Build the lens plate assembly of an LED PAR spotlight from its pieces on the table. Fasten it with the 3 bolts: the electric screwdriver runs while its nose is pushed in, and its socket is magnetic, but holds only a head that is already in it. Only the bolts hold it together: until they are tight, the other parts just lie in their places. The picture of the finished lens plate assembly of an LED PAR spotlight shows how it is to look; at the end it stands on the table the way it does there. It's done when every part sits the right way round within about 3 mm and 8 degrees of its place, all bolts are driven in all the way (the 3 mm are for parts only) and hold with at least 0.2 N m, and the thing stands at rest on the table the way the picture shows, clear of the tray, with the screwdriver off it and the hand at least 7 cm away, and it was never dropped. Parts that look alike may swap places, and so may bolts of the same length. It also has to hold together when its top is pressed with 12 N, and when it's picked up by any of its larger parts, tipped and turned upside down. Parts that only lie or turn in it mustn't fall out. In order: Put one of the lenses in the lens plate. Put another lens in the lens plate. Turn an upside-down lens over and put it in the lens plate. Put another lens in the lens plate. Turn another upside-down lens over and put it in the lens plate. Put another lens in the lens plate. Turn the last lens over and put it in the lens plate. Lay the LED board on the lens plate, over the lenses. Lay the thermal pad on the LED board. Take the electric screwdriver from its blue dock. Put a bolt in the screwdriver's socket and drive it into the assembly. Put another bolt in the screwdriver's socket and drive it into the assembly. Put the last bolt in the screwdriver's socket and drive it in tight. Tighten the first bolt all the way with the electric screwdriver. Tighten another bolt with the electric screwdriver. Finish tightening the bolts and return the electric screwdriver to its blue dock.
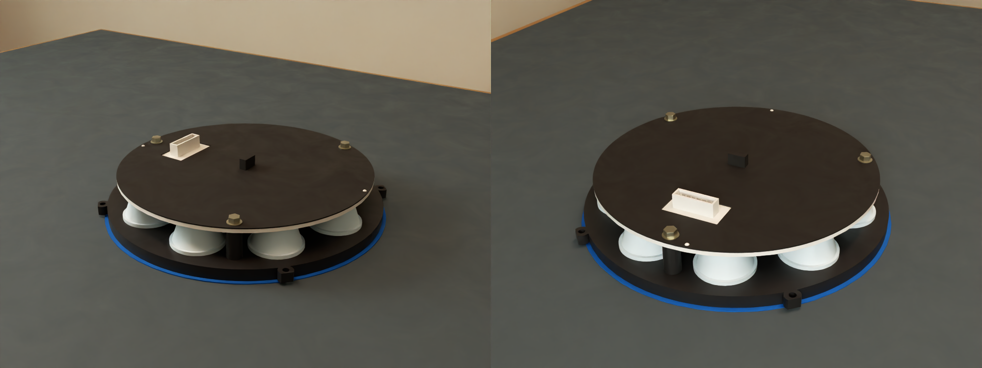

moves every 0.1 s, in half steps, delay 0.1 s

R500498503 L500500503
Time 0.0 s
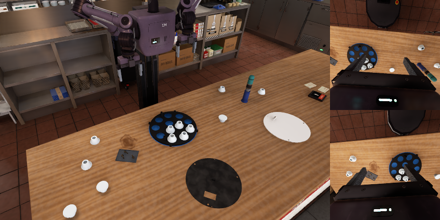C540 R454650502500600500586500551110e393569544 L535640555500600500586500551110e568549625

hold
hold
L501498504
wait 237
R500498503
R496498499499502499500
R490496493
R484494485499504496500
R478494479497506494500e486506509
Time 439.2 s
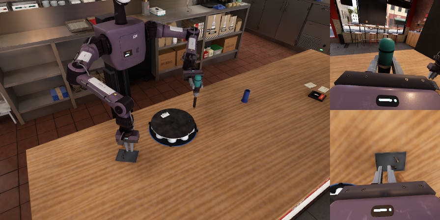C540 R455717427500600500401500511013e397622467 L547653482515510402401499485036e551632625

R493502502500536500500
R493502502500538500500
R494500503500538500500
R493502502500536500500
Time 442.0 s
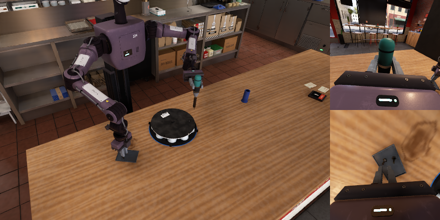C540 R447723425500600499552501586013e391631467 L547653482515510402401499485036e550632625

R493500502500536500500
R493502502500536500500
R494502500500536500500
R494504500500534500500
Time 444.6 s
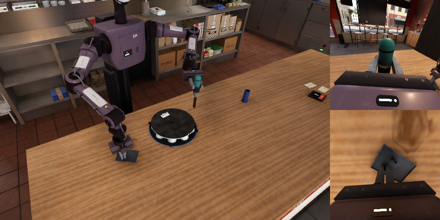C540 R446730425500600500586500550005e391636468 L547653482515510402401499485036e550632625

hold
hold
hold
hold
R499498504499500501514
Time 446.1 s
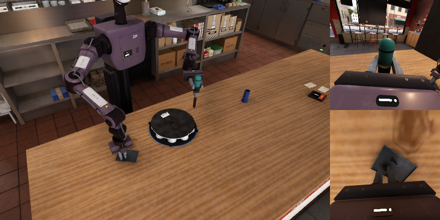C540 R445731425499600499586501550012e391635468 L547653482515510402401499485036e550632625

hold
hold
hold
hold
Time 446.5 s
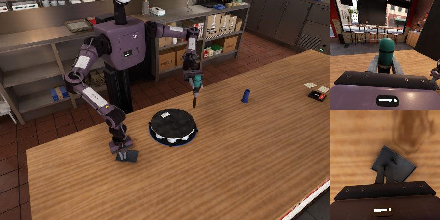C540 R445731425499600499586501550005e391635468 L547653482515510402401499485036e550632625

hold
hold
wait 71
R499486501
R500468503499498499500
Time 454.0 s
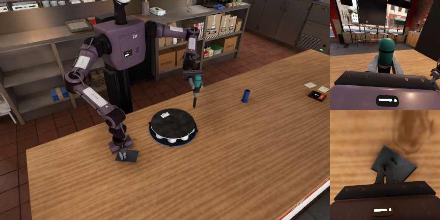C540 R445731425499600499586501550005e391635468 L547653482515510402401499485036e550632625

R507454507496492499500 L499496504499502499500
R516448512491482497500 L499494504
R523456517487472499500
R527470518484468499500
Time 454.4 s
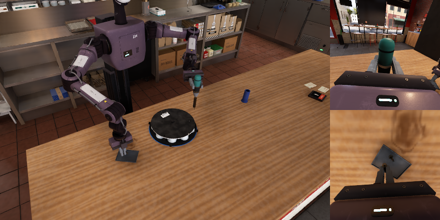C540 R447723426500600496583502556005e387632468 L546653482514509401401499486036e550632625

R529482519484466499500 L497496503499502501500
R529482519486466497500
R529482519484468496500 L500496503500502500500
R530482521483468497500
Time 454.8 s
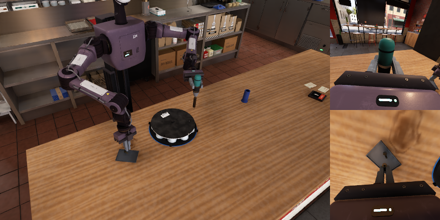C540 R453718430504599485566509575005e384630468 L546652482513509401401498487036e550632625

R530482521484468499500 L499496504500502500500
R530482518484468499500
R529482519484466499500e503490500 L500496503499504499500
R530482521482466499500
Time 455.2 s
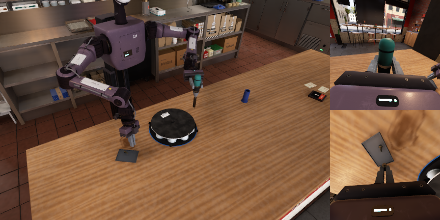C540 R460714434510596475546518587005e383629468 L546652482512509401401499488036e550632625

R532484522482468499500 L497498503500502500500
R532486522483468500500 L496500504500504500500
R531484519483468500500
R530486521482468502500 L500496503500504500500
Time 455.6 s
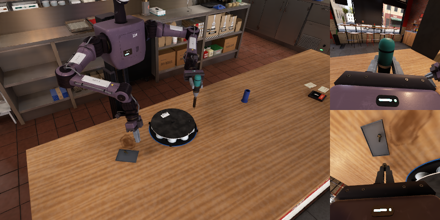C540 R467711438518592466522530593005e383628468 L546652482509509401400499491036e550631625

R530486521480470500500
R531484519480470500500 L499496504500504500500
R531484519482468502500 L499496504500504500500
R532486522482468502500 L500496503497504500500
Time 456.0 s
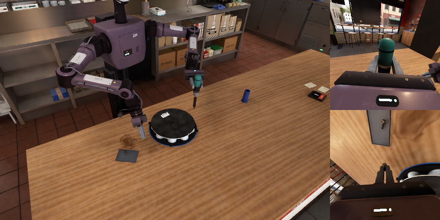C540 R474708442526587458500544590005e383628468 L546652482506509401400499494036e550631626

R532488522479470502500e514496497 L499496501497504500500
R532488522479470502500 L497496503500504500500
R532486522479470502500 L497494503500506500500
R530486523479470502500 L497492503500506500500
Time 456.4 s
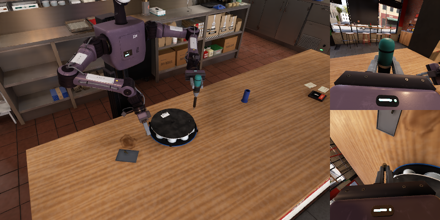C540 R482706446535581452478557579005e385627468 L546653482503509400400499497036e550632626

R529490525477470503500 L497496503500504500500
R530488523477472503500 L499496504499504499500
R532488522477472503500 L499496504499506499500
R532490522477472503500 L499498504500506500500
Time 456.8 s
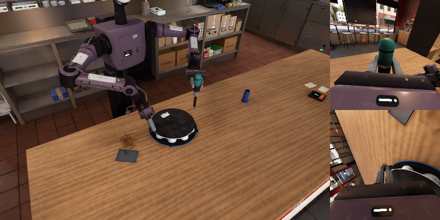C540 R489703451544573448460568562005e387627467 L546652482499509400400499501036e551631627

R530492523477472503500e516492498 L497496503500504500500
R530490523476472502500 L497496503500504500500
R530490523475472503500 L497496503500506500500
R530492523475472503500 L497498503500506500500
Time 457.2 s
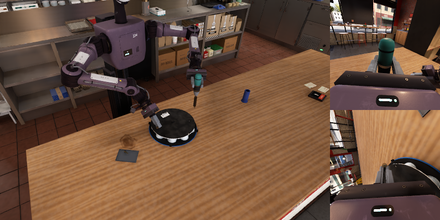C540 R496701455554565446447575539005e389626467 L546652482495509401400499505036e550630627

R532490522475474503500 L499496501500504500500
R532492522475474503500 L499496504500504500500
R532494522475474503500 L499496504499506499500
R530494523473474502500e538484501
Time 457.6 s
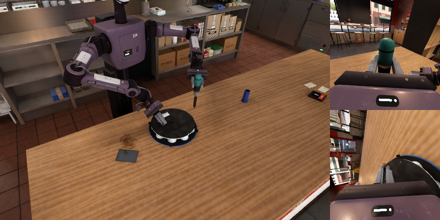C540 R503700460562557447439578512005e394625467 L546652483491509401400499509036e551630627

R530494523472476503500e535492501 L497498503499504501500e501504493
R530494523472476503500e524512501 L497498503499504501500
R530494523473476502500e520520502 L499494501499504499500e500496492
R529498525472476503500e517528503 L496500501500504500500
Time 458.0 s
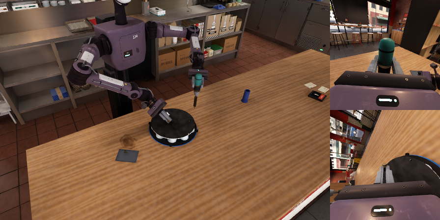C540 R511699465571548448437576484005e400623467 L546652483488508401401499512036e551631627

R530494523472476503500e521524504 L496494501499504499500e500494492
R529500525472476503500e520530505 L497504503500504500500
R530496523470478502500e521528507 L499494501500504500500e500496492
R529502525470478502500e521534507 L497506503
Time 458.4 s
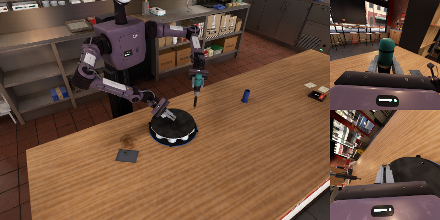C540 R518699470579540453440568458005e403629467 L546652483485508401401499515036e551629626

R529500525470478502500e523526505 L497502503500502500500
R529498525469478501500e524524507 L497500503499504499500
R529500525469478501500e523524508 L497504503
R527498524470478502500e521524510 L497502500500502500500
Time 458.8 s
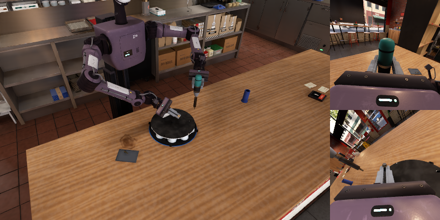C540 R525699475585531458448554434005e408635469 L546654483482509402402499518036e551631626

R526502525469480501500 L496504501
R526504525469480501500e528518511 L499502501
R527502526469480501500e521524510 L499502501
R529502525469480501500 L497500500
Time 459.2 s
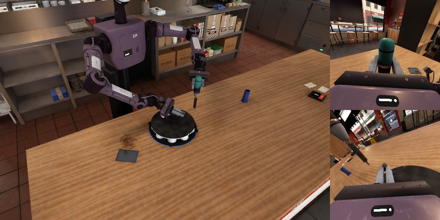C540 R532700480591523466460536416005e413639471 L546655483481509402402499518036e550631626

R527502524469480501500e523518511 L496500501
R527500524469480501500e519520512
R530506523472482501500 L497500503
R537508519475484500500
